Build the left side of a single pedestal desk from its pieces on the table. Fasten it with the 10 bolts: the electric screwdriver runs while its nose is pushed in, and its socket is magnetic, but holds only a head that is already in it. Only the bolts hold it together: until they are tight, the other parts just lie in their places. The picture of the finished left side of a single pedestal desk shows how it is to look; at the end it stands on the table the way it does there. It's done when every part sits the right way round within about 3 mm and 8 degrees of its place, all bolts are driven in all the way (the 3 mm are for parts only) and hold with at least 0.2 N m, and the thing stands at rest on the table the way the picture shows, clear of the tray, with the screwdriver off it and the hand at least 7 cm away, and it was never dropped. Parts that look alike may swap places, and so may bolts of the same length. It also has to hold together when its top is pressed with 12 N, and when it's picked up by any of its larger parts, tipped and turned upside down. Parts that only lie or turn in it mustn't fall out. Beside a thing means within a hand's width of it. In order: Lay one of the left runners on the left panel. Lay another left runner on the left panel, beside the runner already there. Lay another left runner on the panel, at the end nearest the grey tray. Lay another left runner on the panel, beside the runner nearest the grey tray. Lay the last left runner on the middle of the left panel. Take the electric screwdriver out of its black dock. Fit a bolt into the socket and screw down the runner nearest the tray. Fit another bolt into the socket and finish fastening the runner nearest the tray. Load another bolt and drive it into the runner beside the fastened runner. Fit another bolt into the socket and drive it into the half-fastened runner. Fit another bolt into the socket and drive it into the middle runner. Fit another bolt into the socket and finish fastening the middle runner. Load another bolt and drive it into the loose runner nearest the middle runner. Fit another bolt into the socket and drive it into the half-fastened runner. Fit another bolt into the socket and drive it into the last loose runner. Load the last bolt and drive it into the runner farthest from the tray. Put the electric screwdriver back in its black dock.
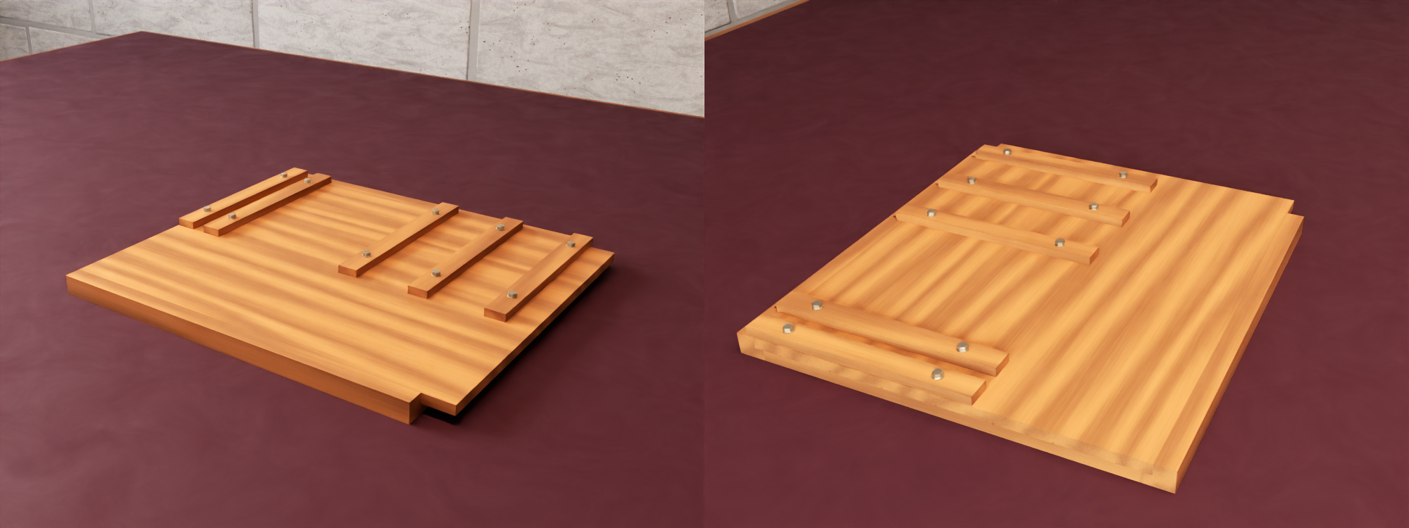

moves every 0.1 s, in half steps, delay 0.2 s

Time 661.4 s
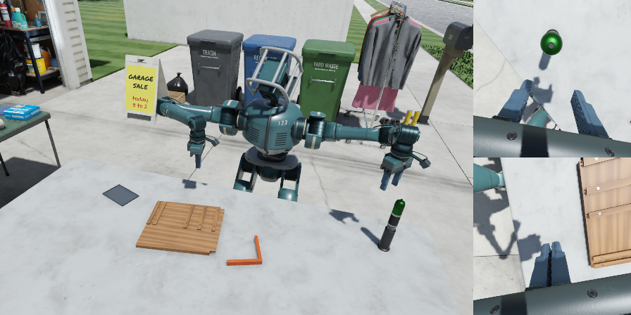C530 R466688551501600500489500401011e421640610 L651661486500600500413500451056e673639550

R500500500500500500536
hold
hold
hold
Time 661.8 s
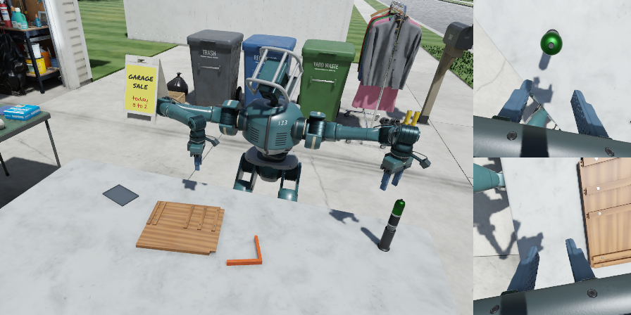C530 R466688551501600500489500401047e421640610 L651661486500600500413500451056e673639550

hold
hold
hold
hold
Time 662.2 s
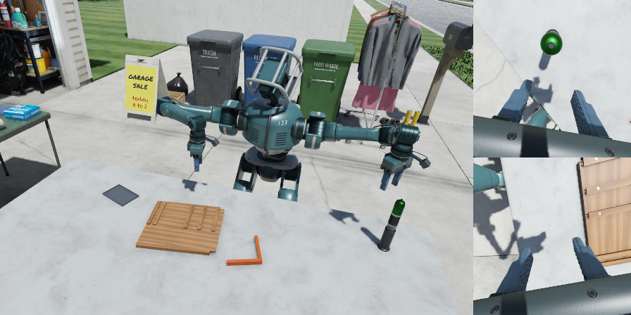C530 R466688551501600500489500401056e421640610 L651661486500600500413500451056e673639550

hold
hold
hold
hold
